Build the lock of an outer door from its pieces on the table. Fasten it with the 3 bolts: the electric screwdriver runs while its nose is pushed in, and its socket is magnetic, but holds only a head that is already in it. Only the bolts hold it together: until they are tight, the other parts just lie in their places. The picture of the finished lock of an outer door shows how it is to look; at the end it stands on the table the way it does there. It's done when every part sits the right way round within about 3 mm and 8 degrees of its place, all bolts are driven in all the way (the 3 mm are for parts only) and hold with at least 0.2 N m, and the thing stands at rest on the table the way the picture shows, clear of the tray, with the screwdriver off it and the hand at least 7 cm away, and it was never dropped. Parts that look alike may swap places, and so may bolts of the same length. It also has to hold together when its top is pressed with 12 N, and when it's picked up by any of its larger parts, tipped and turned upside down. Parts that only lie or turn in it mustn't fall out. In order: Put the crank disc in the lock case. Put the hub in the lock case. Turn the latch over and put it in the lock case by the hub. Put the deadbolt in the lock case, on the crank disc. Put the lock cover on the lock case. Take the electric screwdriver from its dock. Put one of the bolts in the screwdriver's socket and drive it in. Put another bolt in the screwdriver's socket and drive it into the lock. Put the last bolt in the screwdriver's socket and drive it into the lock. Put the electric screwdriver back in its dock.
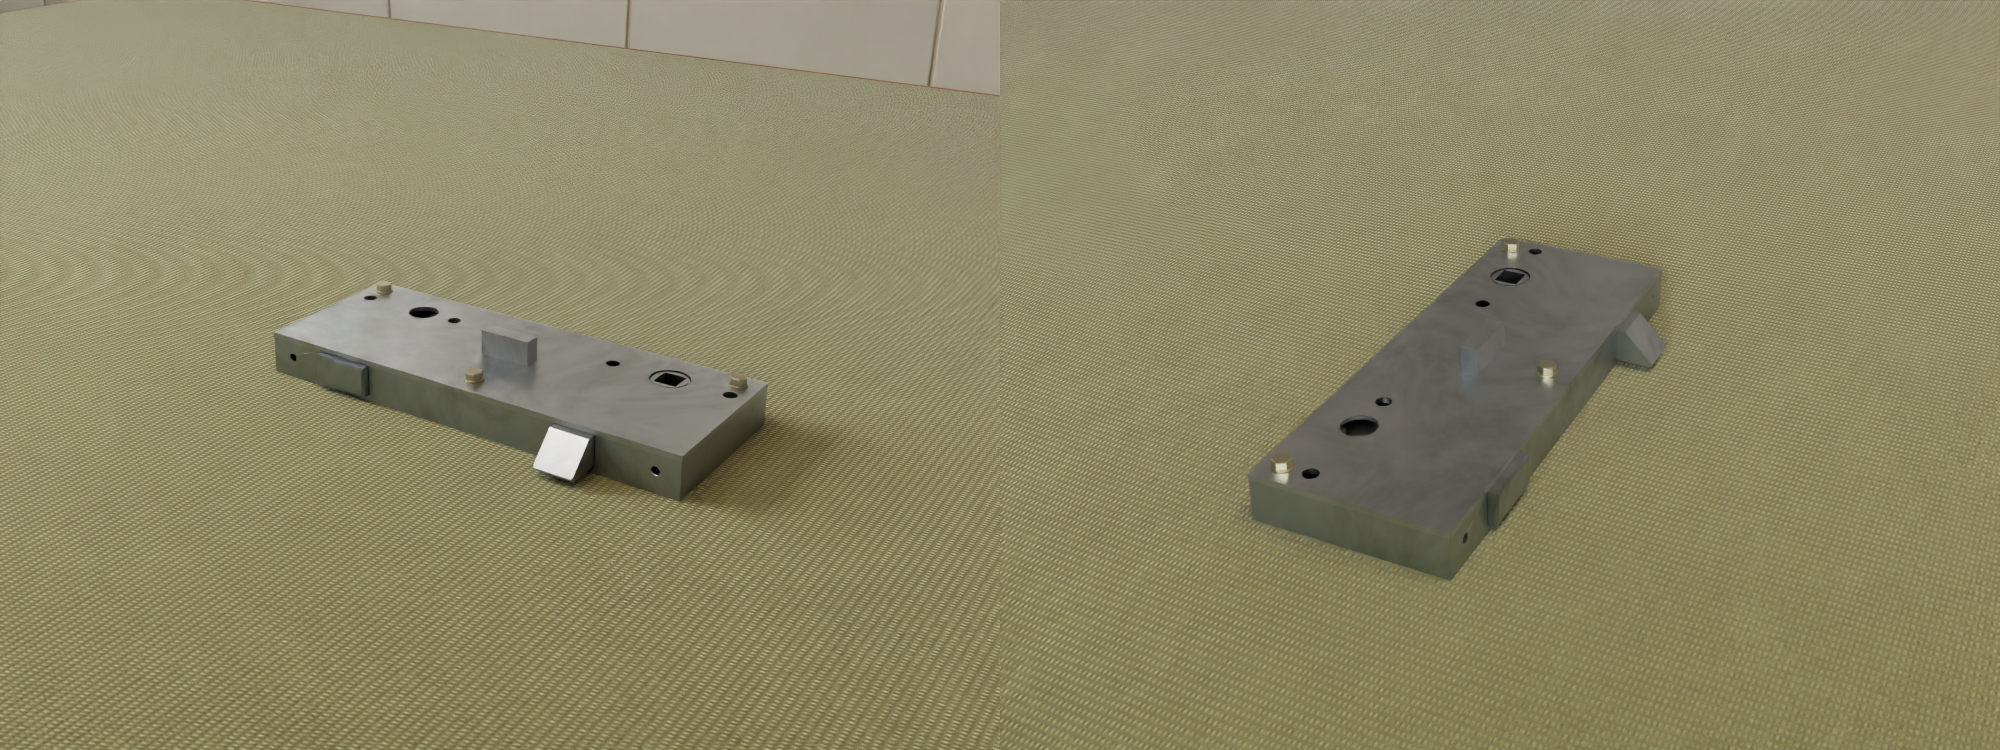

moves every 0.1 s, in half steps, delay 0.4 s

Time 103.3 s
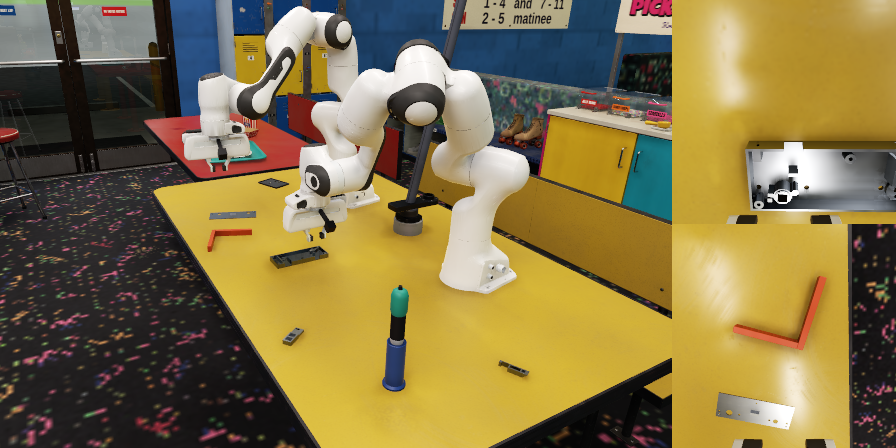C522 R412616645500600499407500463023e494513714 L492658607501600501413502450029e550533542

L547494409502444501500
L547494409503444499500
L548494407504446500500
L547494409504446500500
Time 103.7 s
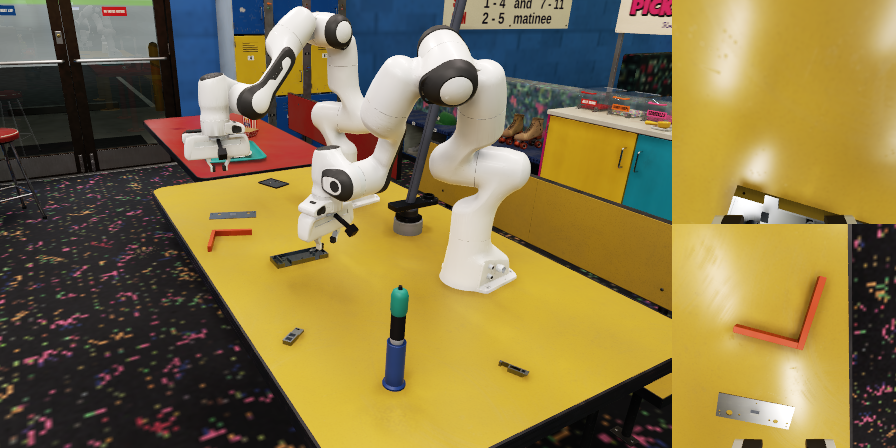C522 R412616645500600499407500463023e494513714 L500656590499600503437502422044e564524542

L548494410503446499500e557482514
L547494412503444499500e552482522
L547494409504444500500e551486517
L547492409506446499500e553492505
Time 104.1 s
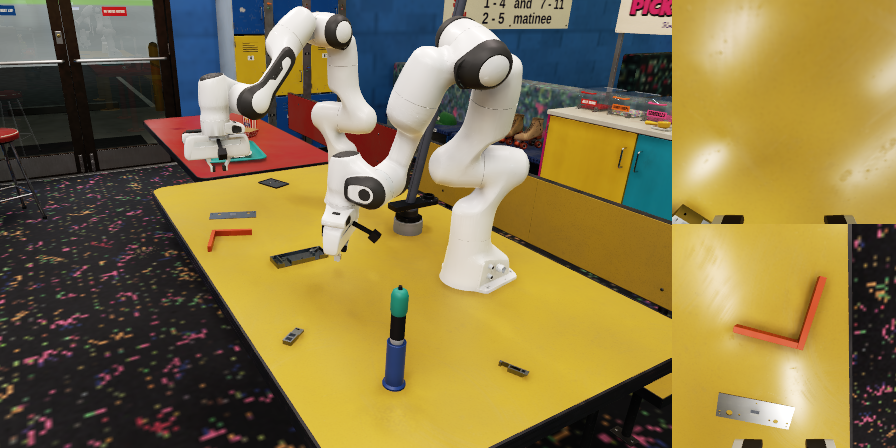C522 R412616645500600499407500463023e494513714 L512654568497600505478504402044e581516546

L547492409506446499500
L548492410506446499500
L548494410506444499500
L545492411504444498500e548502502
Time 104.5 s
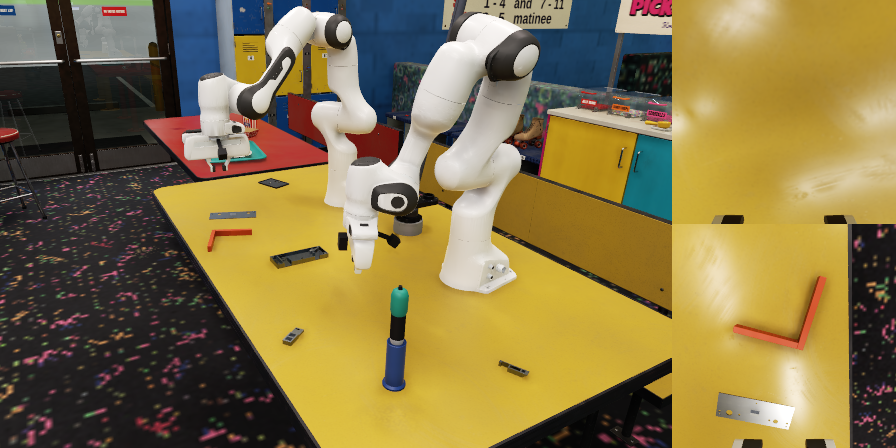C522 R412616645500600499407500463023e494513714 L522653549494600507519508402044e593513548

L545490411504446498500
L549490413506446499500e544504506
L553492418508446498500
L559494423507446497500
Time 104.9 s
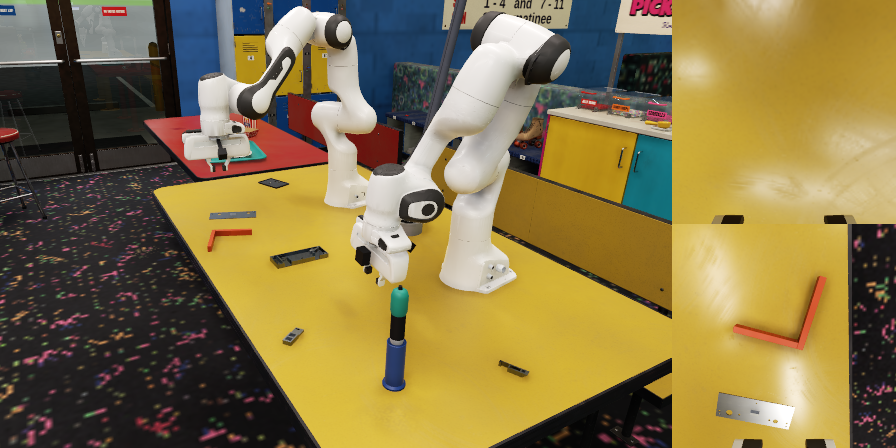C522 R412616645500600499407500463023e494513715 L531652532492599509553511416044e603514546

L567498429507446497500e529502513
L575500438507446497500
L581500444507446497500
L584500448508446498500
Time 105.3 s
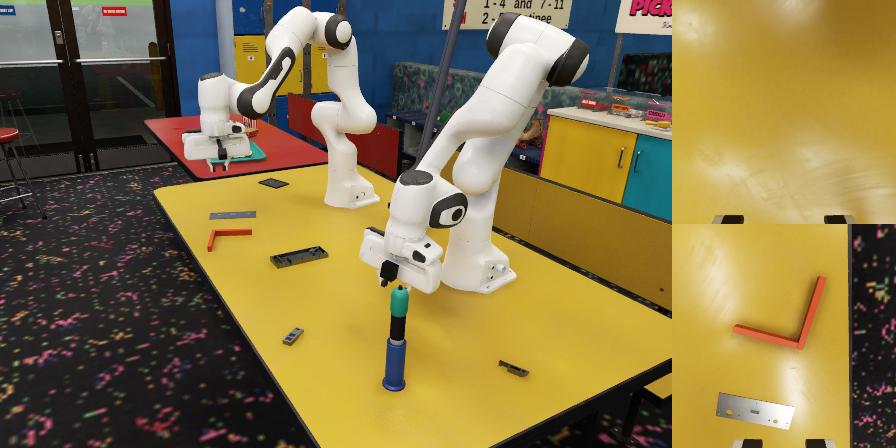C522 R412616645500600499407500463023e494513714 L541650514490599510582514444044e613515547

L585500449509448496500e521500520
L585504449509448496500
L584508448509448496500
L582512447510446495500e492500490
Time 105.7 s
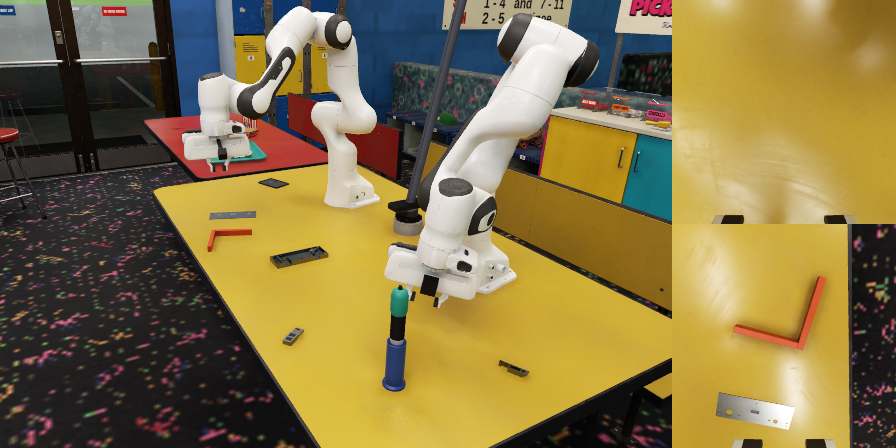C522 R412616645500600499407500463023e494513714 L558650501487599511597515482044e621516550

L578514445510448495500
L577516444509448494500
L577520444510448495500
L574520444510450495500
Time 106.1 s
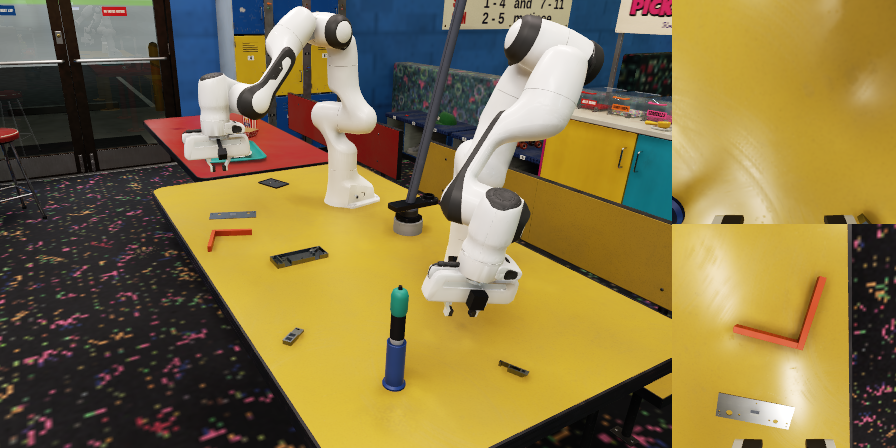C522 R412616645500600499407500463023e494513714 L576651490484598513597513522044e625517552

L572522448509454496500
L559524457508462495500
L547528465505470496500
L528530477502480497500
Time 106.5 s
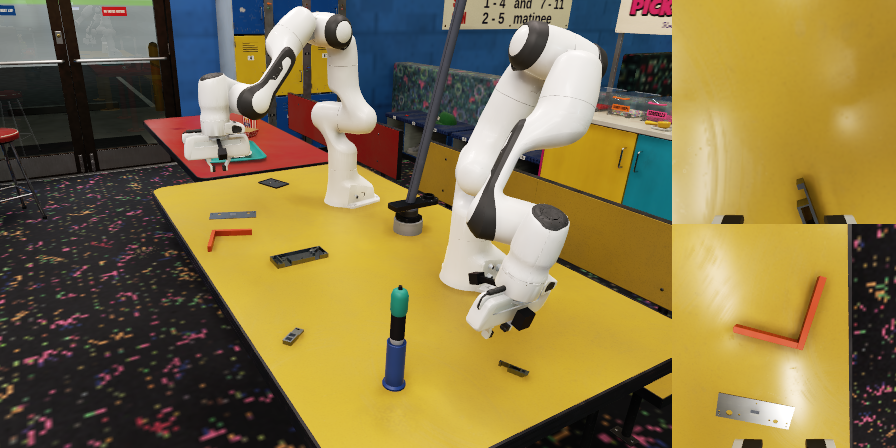C522 R412616645500600499407500463023e494513715 L594655477481597514578506562044e628520545

L515528488502490497500
L503520495
L501512498498500499500
L498506499
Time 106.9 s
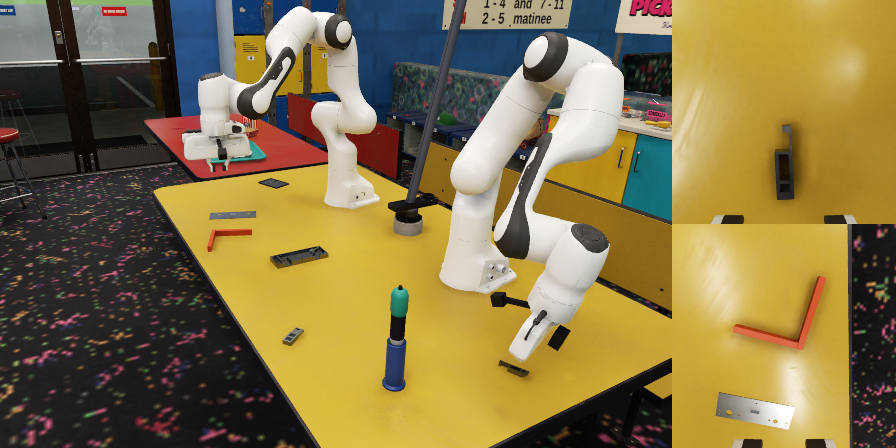C522 R412616645500600499407500463023e494513715 L604660470480597515562501578044e632524541

hold
hold
hold
hold
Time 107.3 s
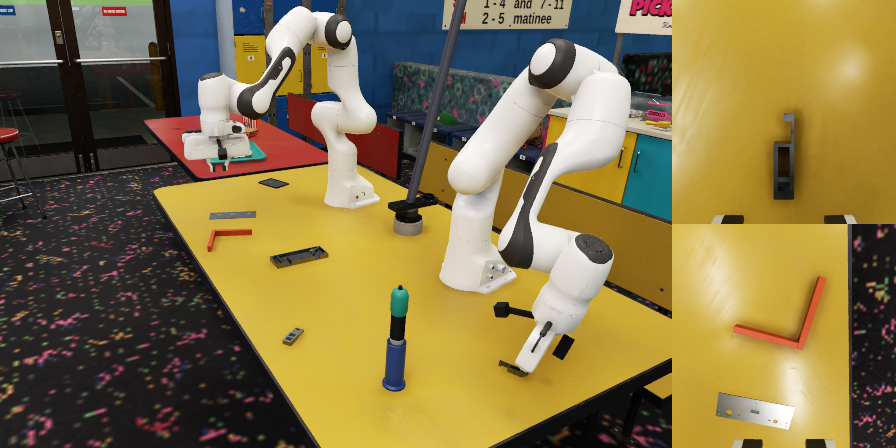C522 R412616645500600499407500463023e494513714 L606664469480597515560500580044e634528537

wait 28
L500500500500500500480
L500504500
L502510501
L502518501
L500524500
L499526502
L497522501
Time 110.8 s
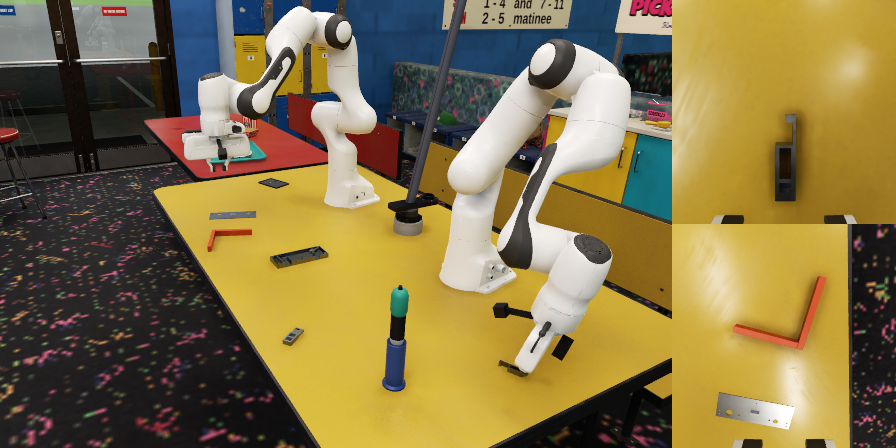C522 R412616645500600499407500463023e494513714 L605664469480597514560500580044e634528537

L499516502
L497510501
L499506502
hold
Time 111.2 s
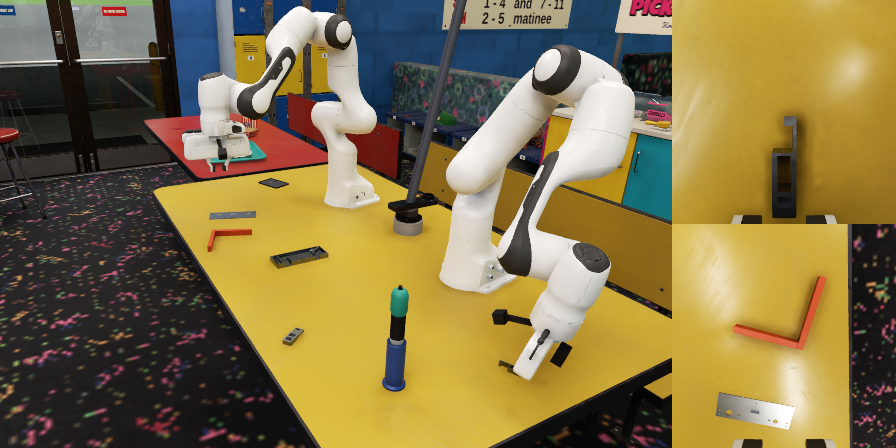C522 R412616645500600499407500463023e494513714 L605669469480597515560500580024e636531534

L499502502
L500502500
L500504500
hold
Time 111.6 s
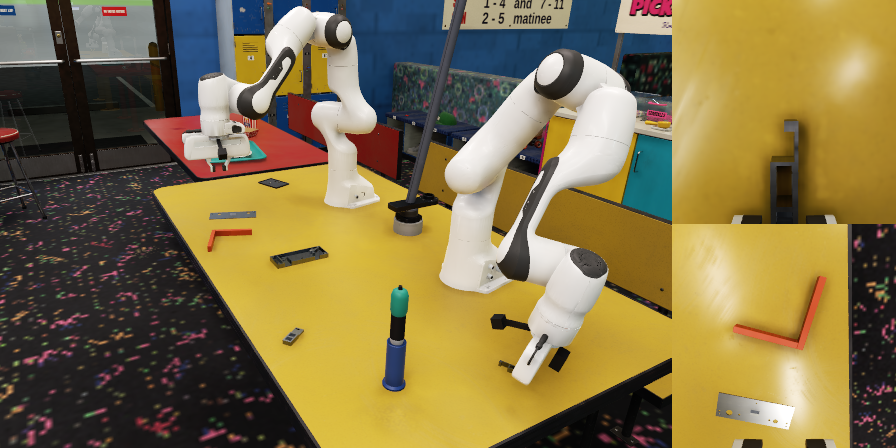C522 R412616645500600499407500463023e494513714 L605671469480597514560500580024e636532532

L499502502
hold
hold
hold
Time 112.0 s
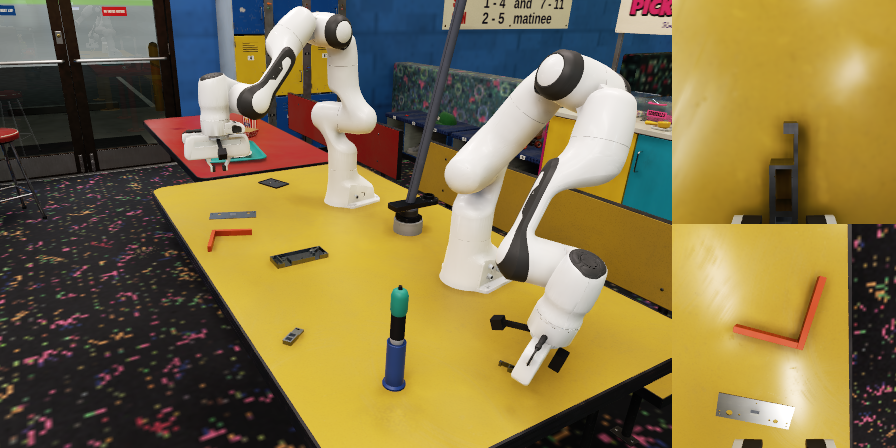C522 R412616645500600499407500463023e494513714 L605672470480597514560500580024e636533532

hold
L500500500500500500476
hold
hold
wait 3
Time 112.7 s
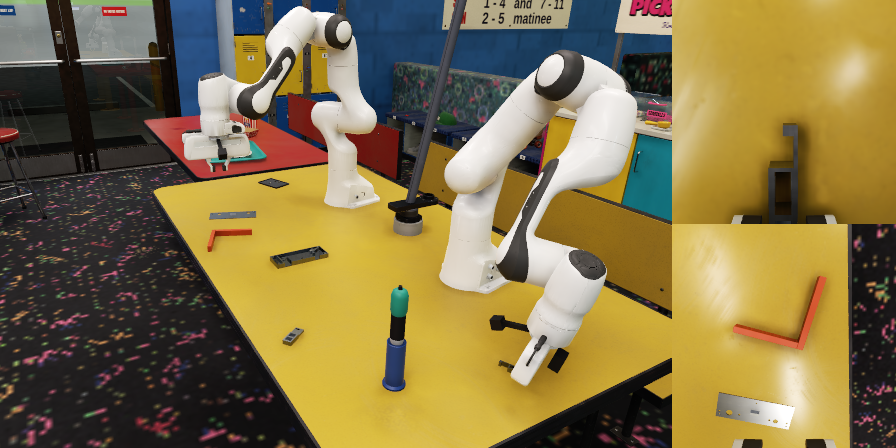C522 R412616645500600499407500463023e494513714 L605672470480597514560500580024e636533531

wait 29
R507500497498500499500 L500498500
R514502492492500498520 L500492500
R531506484483502497500 L500482500
R548508475475502494500 L501472498
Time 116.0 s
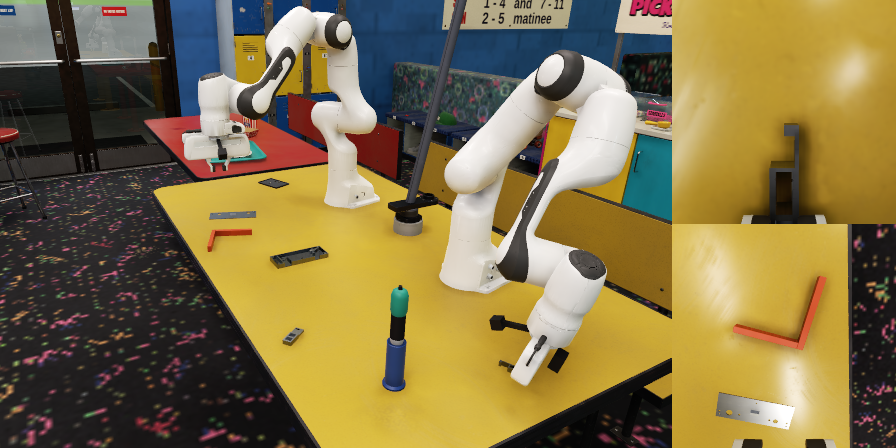C522 R412616645500600499407500463023e494513714 L605672470480597514560500580014e636533531

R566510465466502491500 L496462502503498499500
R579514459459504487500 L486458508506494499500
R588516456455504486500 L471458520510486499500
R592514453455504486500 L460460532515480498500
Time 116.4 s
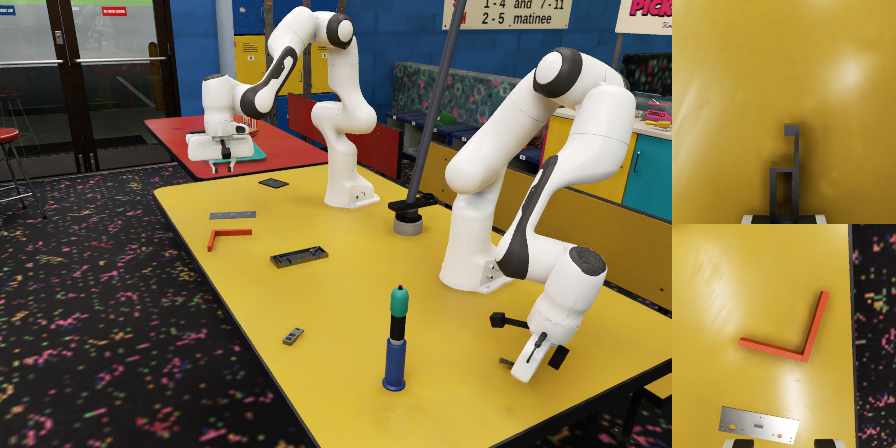C522 R419617642503599488407499464043e496512717 L605669470481597514560500580014e635530534

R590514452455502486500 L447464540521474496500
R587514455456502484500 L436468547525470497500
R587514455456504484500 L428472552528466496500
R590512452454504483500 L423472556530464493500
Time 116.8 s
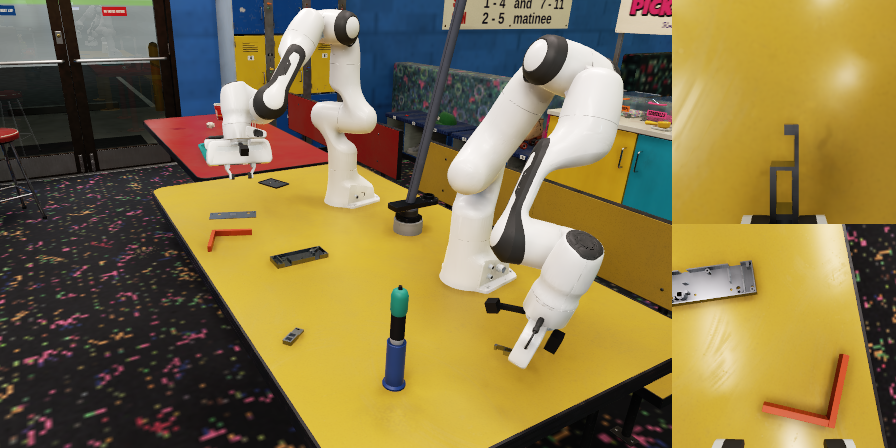C522 R434620634510592462406497467043e499510720 L601661473480596518554496584015e631525538

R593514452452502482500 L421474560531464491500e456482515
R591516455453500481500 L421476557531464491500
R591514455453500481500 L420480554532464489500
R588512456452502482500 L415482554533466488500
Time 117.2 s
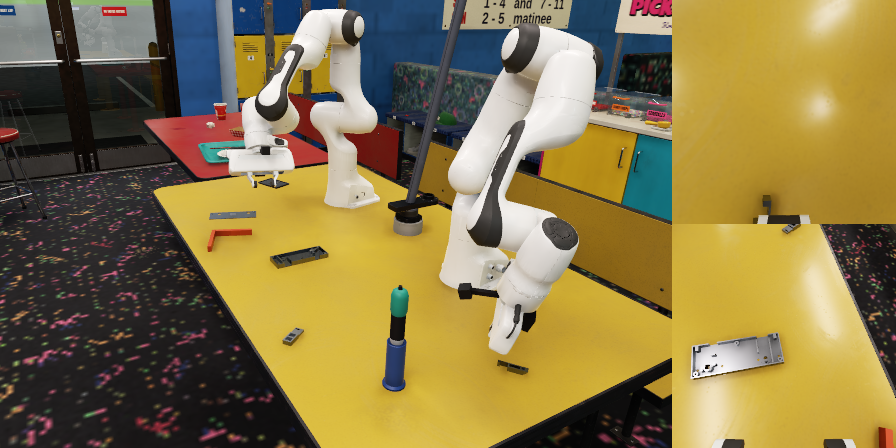C522 R456623623518570431404496471043e503510719 L585654485478592532529475592000e618518543

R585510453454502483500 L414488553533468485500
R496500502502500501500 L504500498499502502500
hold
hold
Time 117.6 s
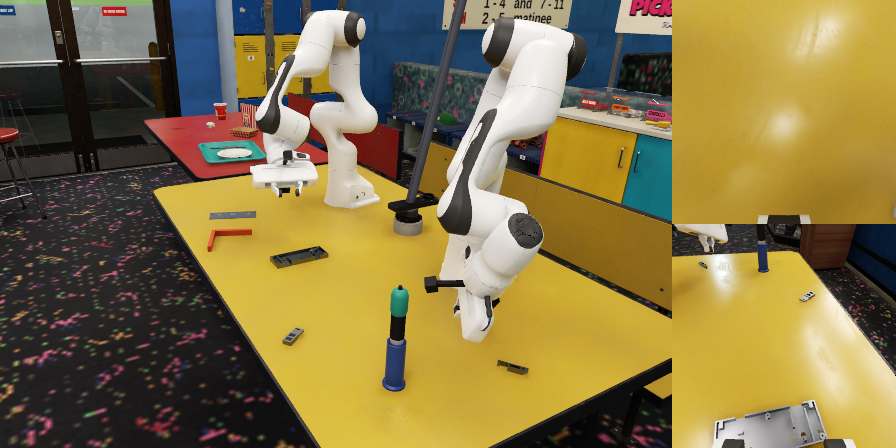C522 R473627614523544413404498473043e503511715 L570650495476586544504455589000e611515545

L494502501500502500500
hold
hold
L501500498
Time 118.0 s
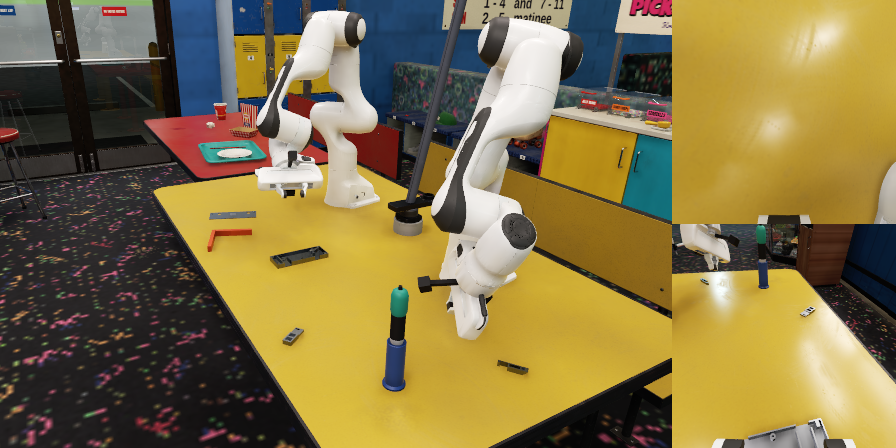C522 R475627614523541412404497473043e502511713 L568649496475585546502453588000e609515545

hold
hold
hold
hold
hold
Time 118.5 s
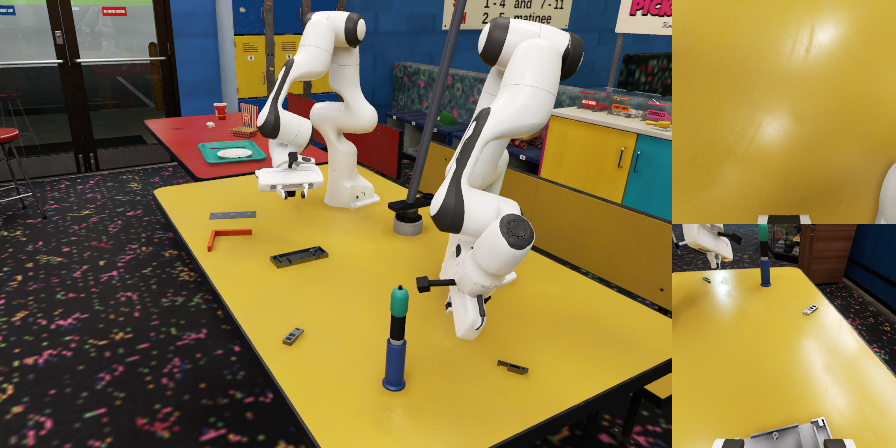C522 R475627613523541412404497473043e502511713 L568650496476585546502453588000e610515545

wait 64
L503500499
L510502495496502500500
L520504486491506499540
L532508478485512498540
L546512467479516496540
L561516458473522495532
L573516451468526495500
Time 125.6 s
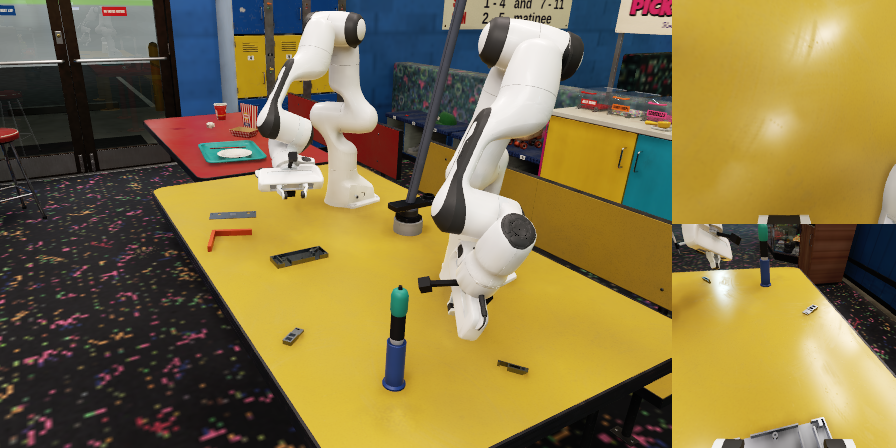C522 R475627613523541412404497473043e502511713 L570650495476586544503455589000e609515545

L577516447465528492500e523504497
L579518448466528491500
L576520448469528490500
L570522451471526489500
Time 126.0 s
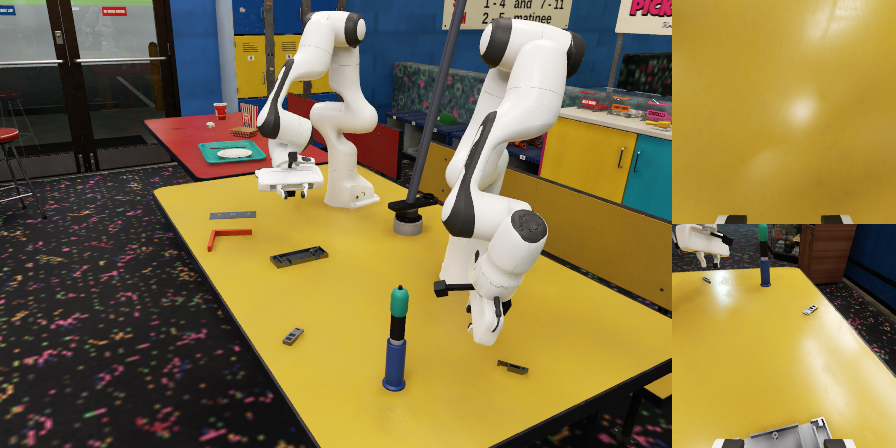C522 R475627613523541412404497473043e502511713 L581653488484593532515470594044e610515545

L557526460476522490500
L544528471480518490500
L528526482488510493500
L515524491493504496500
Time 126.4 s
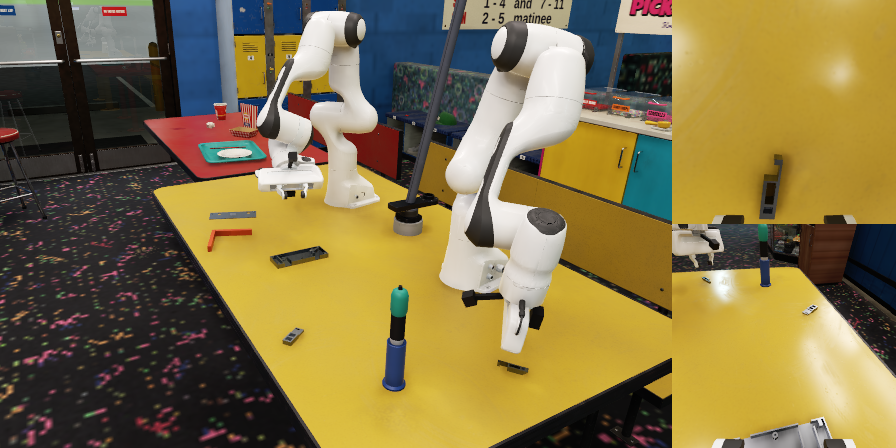C522 R475627613523541412404497473043e502511713 L599657475495599509536493593044e617518543

L505520496497502498500
L503514499
hold
L500502500
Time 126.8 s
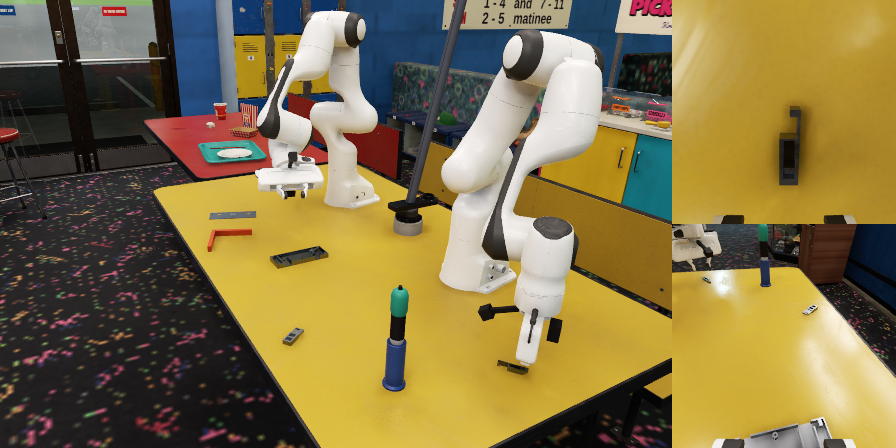C522 R475627613523541412404497473043e502511713 L605663471500600500544500590044e621521537

hold
hold
hold
hold
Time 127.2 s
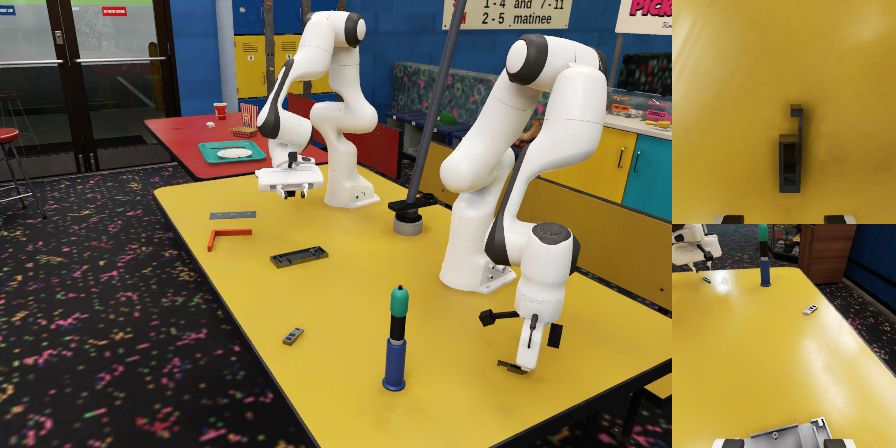C522 R475627613523541412404497473043e502511713 L606664470500600499544500590044e622523536

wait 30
L499502502500500500480
L498508503
L497516505
L496522507503500499500
L496524507
L497524505
L499520502
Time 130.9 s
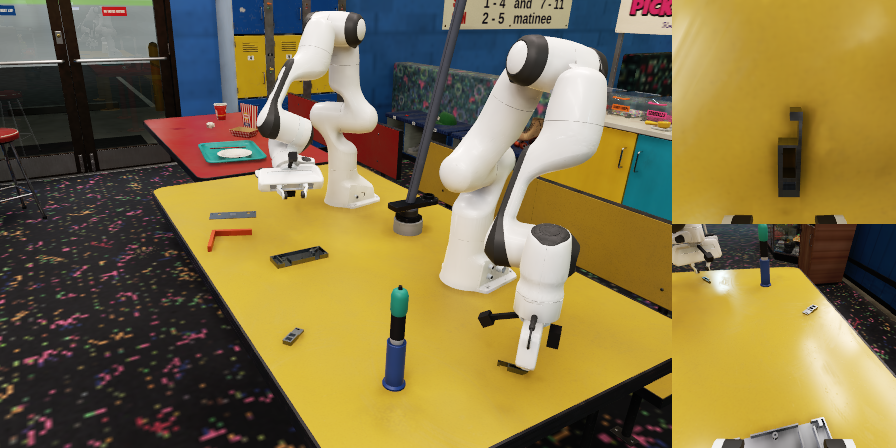C522 R475627613523541412404497473043e502511713 L605666471500600499544501590024e622523534

L500514500
L500508500
L500504500
hold
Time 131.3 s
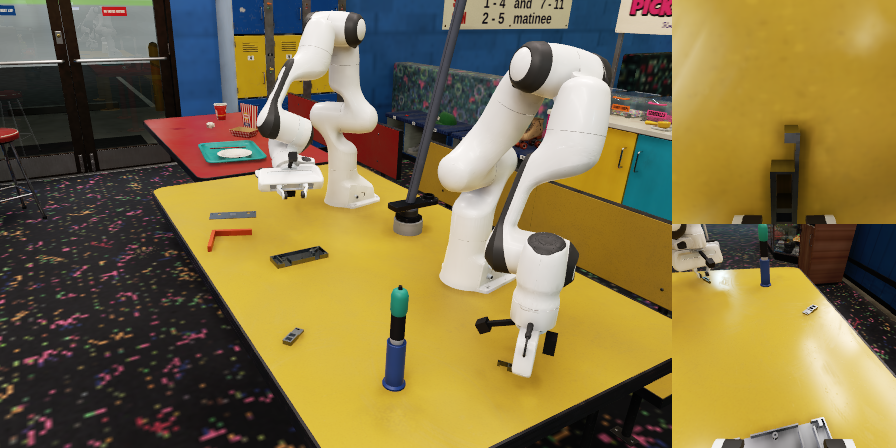C522 R475627613523541412404497473043e502511713 L605671472501600501544499590024e622526531

L500502500
L500504500
hold
L500502500
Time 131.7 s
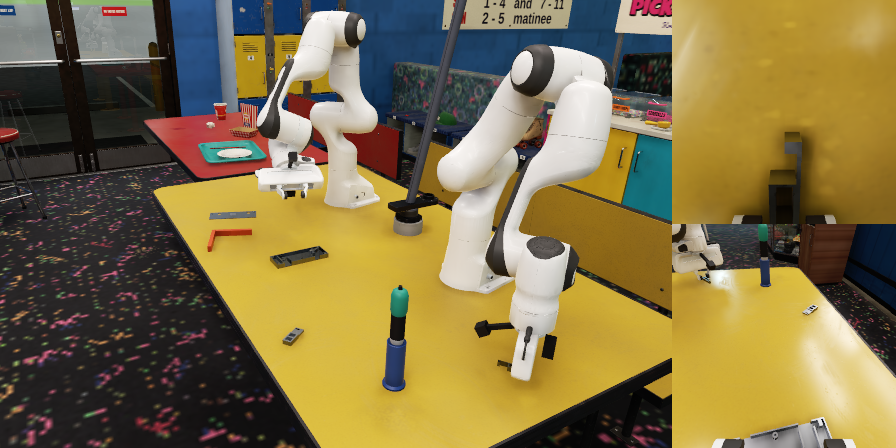C522 R475627613523541412404497473043e502511713 L605672472501600500544499590024e623527529

hold
hold
hold
hold
L500500500500500500476
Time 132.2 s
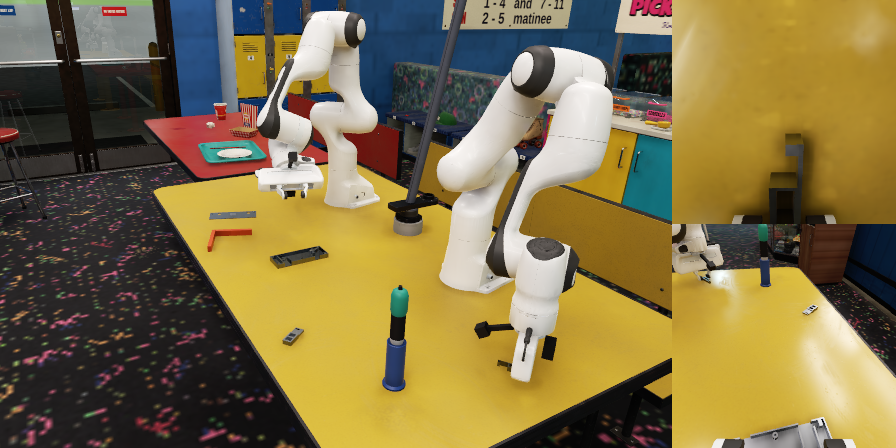C522 R475627613523541412404497473043e502511713 L605673472501600501544499590024e623528529

hold
hold
hold
hold
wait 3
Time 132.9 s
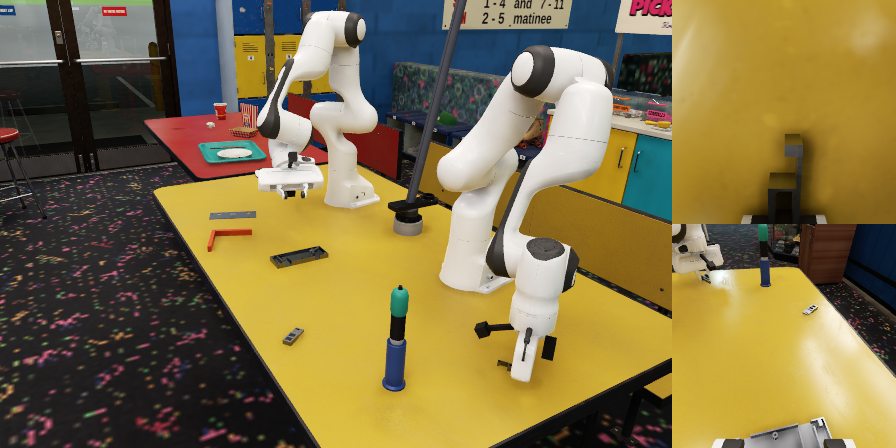C522 R475627613523541412404497473043e502511713 L605673472501600501544499590015e623528529

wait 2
L500498500
L500494500
L502486501
L500476500
L500468500
L500466500
L500470500
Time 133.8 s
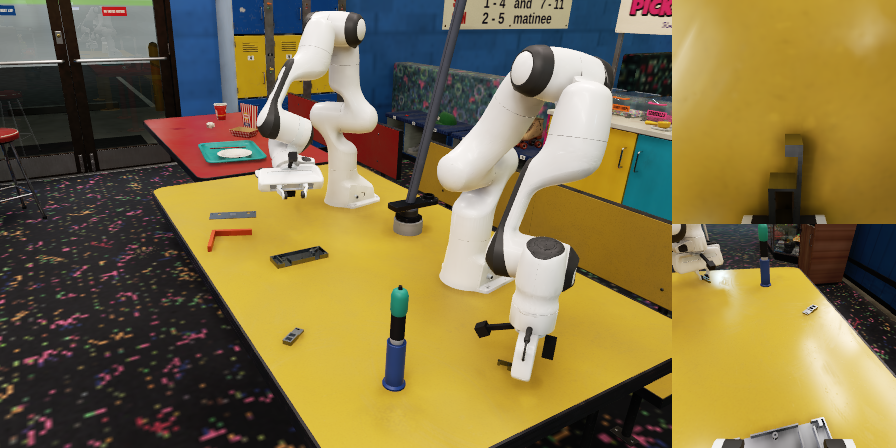C522 R475627613523541412404497473043e502511713 L605672472501600501544499590014e623527529

L500478500
L500486500
L500494500
hold
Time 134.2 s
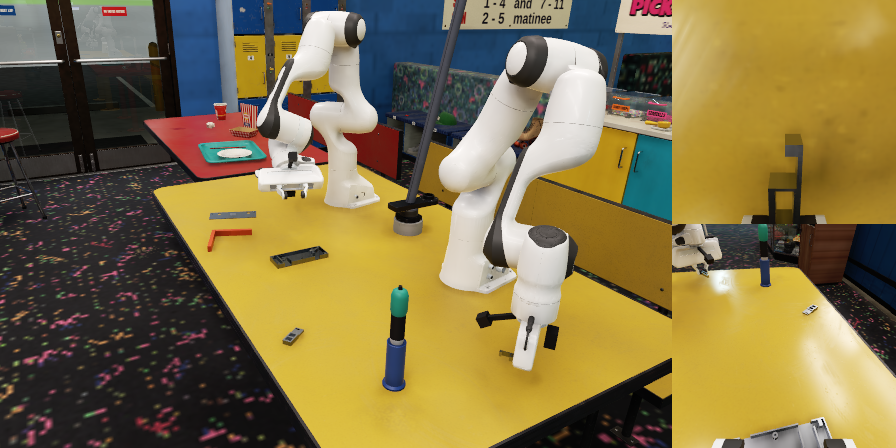C522 R475627613523541412404497473043e502511713 L605666472501600500544499590014e621523534

hold
hold
hold
hold
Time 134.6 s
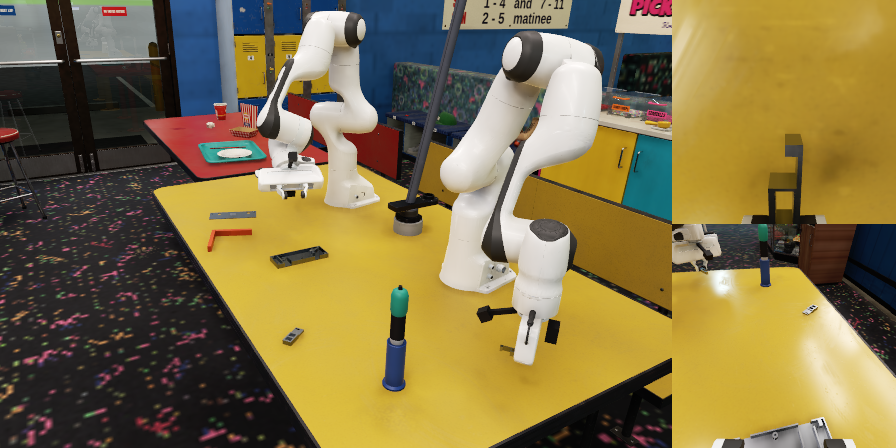C522 R475627613523541412404497473043e502511713 L605663472501600501544499590014e620521537

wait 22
R503500499498500499500 L500496500
R508502495495500497500 L500492500
R515504491489500495500 L498486503500498500500
R524506487481500493500 L491482511504494500500
R535508481475500492500 L480476521509488501500
R542510477469500490500 L466474536513480501500
R544512471466500491500 L453474551520474503500
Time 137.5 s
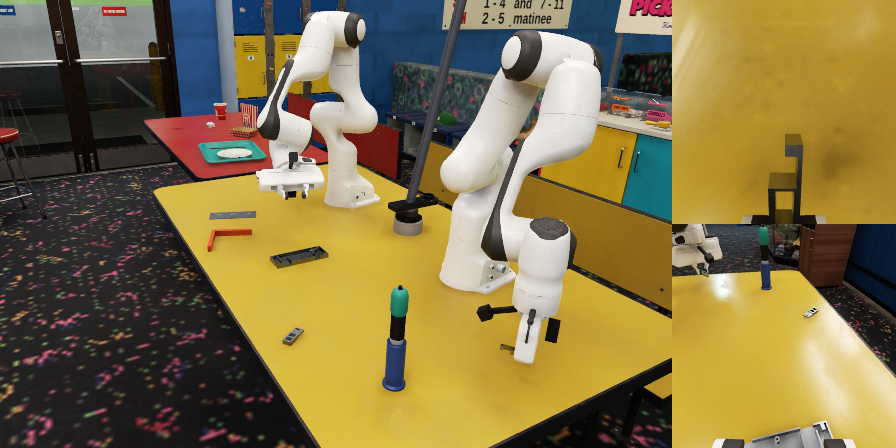C522 R476627613524538411404498473043e502512713 L605662472501600501544499590014e620521538

R541510467469500490500 L439476561525466501500
R539508463473498490500 L432478569528462501500
R531506461481500493500 L431478575531460500500
R523504462489500495500 L431478575532460498500
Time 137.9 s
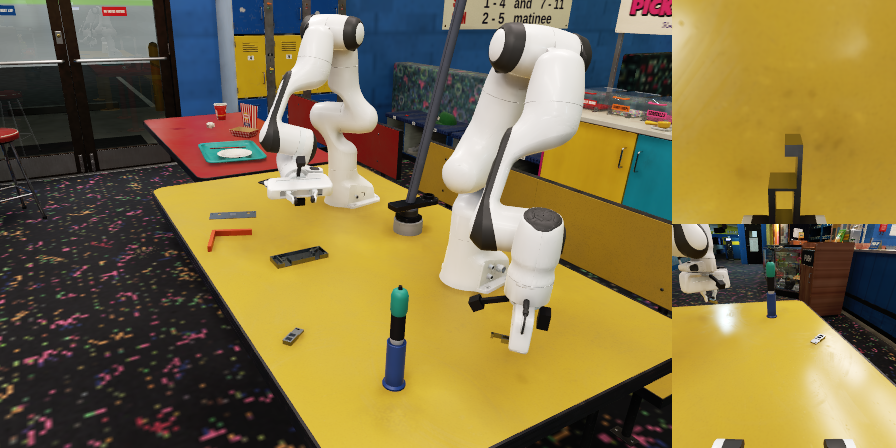C522 R484629607525516405403498474043e500515703 L598656480499600510530491595014e612515545

R514500466 L428478575533462497500
R508500475 L426478574532464494500
R507500481 L427478573533462492500e449498534
R503500488 L429478574534462490500
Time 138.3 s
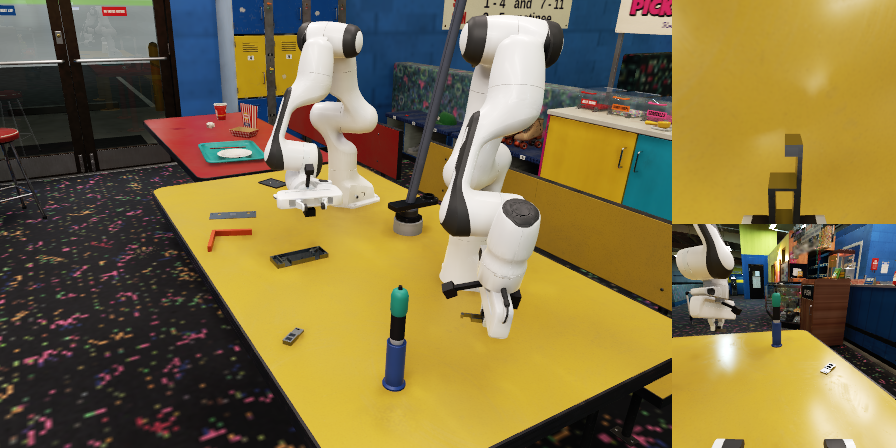C522 R491630600526502403403499474043e499519694 L586652493495596526505474596014e601512551

L429480574533464488500
L428478575534466486500
L429476574535468484500e480502518
L429476574535468484500
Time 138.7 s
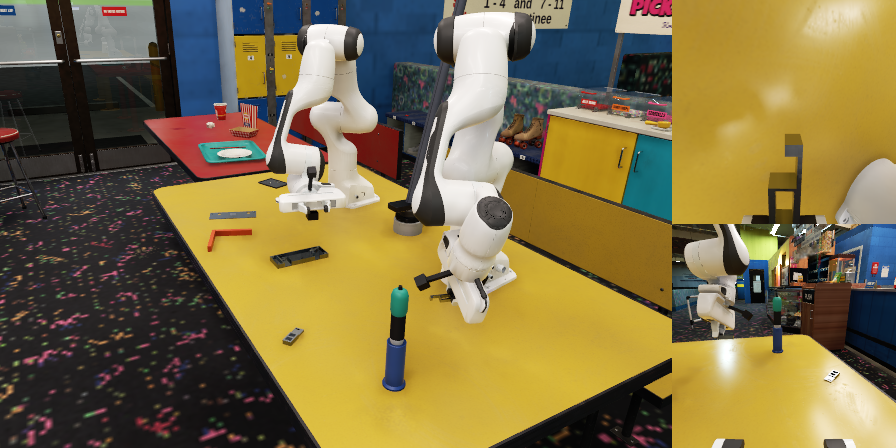C522 R493630595526500404404500474043e500521691 L570648509490589545476454585014e588510560

L429476574535470481500
L429476574536472480500
L430476572536472480500e507500488
L430476572537474478500
